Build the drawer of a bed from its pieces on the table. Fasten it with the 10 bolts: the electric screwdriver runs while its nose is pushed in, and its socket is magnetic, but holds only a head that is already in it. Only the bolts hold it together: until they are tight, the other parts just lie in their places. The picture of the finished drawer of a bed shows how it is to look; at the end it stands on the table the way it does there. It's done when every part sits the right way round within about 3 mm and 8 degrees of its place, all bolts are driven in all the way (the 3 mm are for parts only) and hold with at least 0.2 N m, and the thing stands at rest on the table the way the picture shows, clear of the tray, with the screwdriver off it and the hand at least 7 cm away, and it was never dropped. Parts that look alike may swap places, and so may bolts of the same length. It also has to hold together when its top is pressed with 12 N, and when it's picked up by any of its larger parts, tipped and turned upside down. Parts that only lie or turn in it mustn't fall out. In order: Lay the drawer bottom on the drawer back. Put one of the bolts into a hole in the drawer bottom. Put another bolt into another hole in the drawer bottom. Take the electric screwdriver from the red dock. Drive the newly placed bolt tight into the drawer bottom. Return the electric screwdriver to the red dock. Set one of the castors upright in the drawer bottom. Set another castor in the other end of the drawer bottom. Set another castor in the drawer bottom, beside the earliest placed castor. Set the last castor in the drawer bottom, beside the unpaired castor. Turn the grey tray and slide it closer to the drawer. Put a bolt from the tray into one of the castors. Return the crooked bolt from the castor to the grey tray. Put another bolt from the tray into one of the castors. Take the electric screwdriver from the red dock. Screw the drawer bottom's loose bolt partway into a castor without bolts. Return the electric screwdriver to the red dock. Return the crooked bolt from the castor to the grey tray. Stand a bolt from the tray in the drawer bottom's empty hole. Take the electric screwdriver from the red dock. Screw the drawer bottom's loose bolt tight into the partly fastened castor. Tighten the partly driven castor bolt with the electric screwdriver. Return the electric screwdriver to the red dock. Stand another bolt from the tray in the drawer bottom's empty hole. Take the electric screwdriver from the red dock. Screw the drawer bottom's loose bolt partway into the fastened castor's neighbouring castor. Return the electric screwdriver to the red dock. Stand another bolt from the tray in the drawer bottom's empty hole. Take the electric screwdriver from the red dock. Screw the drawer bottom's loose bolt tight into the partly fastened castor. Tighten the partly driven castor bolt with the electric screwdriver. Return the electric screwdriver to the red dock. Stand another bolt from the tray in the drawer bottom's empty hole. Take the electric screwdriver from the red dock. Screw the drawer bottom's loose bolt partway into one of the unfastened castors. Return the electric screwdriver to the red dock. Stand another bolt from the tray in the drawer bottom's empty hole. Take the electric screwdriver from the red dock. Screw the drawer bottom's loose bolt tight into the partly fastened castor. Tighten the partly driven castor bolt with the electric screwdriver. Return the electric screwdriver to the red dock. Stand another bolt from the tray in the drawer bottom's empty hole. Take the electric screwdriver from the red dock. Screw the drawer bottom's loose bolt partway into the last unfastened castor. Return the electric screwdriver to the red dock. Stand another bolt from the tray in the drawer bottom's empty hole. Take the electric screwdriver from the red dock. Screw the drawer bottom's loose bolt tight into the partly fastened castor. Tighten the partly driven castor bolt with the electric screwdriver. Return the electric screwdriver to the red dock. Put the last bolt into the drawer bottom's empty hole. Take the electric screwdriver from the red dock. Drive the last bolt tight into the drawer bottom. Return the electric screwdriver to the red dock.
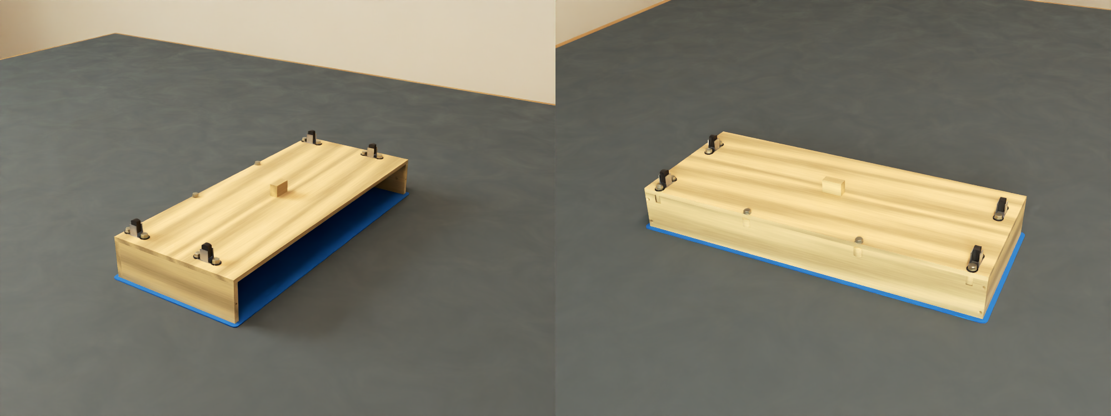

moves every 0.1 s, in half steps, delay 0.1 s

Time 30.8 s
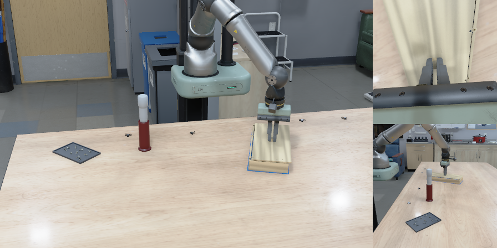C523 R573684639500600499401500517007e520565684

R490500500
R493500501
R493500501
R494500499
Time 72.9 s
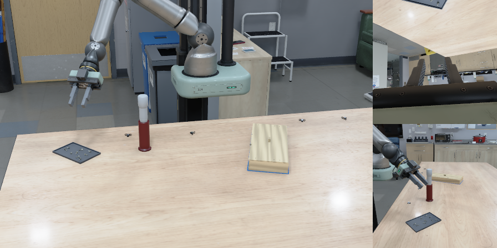C523 R401653636480557420597501476036e427575759

R494592499472500507500
R497594503478500505500
R503588500484500503500
R504578499490500500500
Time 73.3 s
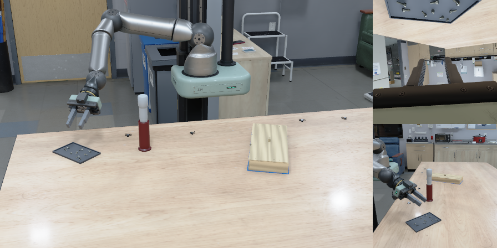C523 R399673636478541411597501476036e418614771

R501562502
R500546500498498501500
R500528500
R503510500500500500500
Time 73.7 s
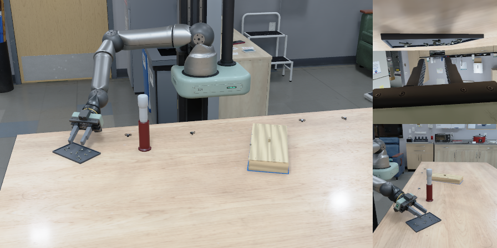C523 R399684636478538410597501476036e418626772

hold
R500500500
hold
hold
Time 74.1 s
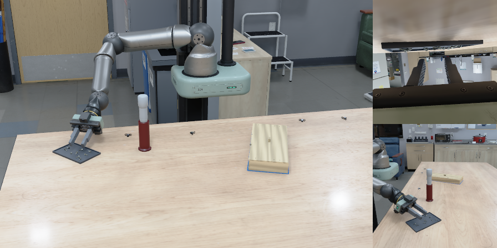C523 R399686636478538410597501476036e418627772

hold
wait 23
R500500500500500500476
R500508497
R498518494
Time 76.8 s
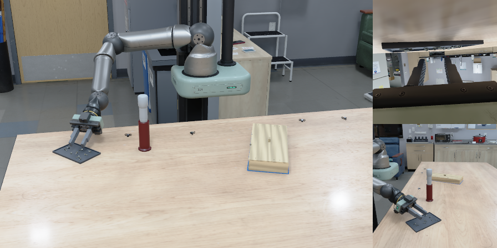C523 R399686636478538410597501476012e418628772

R498522491
R499520493
R502516496
R502512499
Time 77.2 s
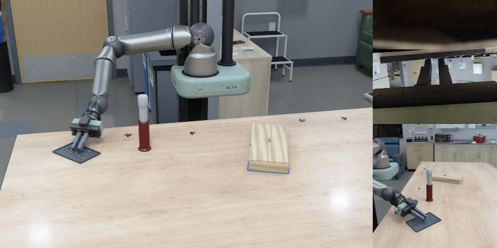C523 R399690634478538410597501476012e419632770

hold
R500506500
hold
hold
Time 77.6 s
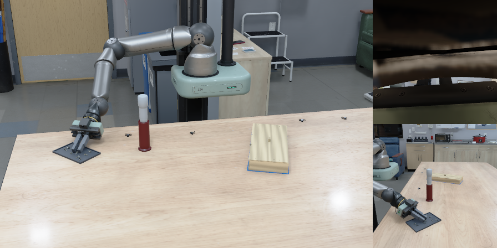C523 R399691634478537410597501476012e419633770

hold
hold
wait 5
R500506500502500499488
hold
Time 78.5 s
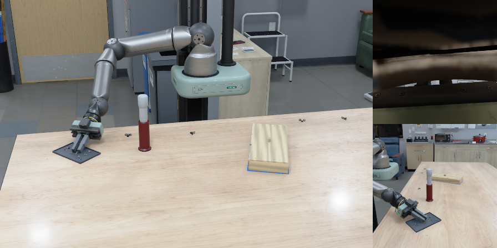C523 R399691634478537410597501476007e419633770

hold
hold
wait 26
R502492499
R502472499
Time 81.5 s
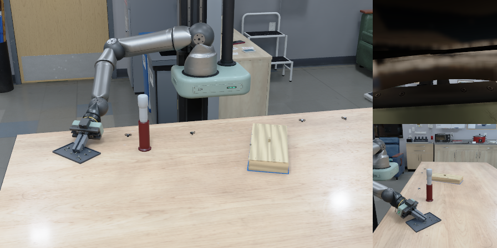C523 R399690634478538410597500476006e419632770

R502442499503500500500e491420489
R500422500507500499500
R500410500513500497500
R501404502517500496500
